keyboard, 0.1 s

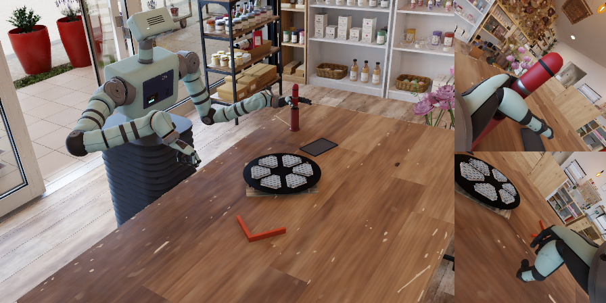R -199 860 1467, 0 100 0, 89 0 -45, 18, tips 14 18 91, 14 60 92, 5 36 62. L 282 859 1976, 56 0 -83, -83 -7 -55, 81, tips 13 11 103, 18 -89 104, 3 -90 105. Base. Camera 1007, -3 48 88, 100 7 0

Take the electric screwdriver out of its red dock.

-
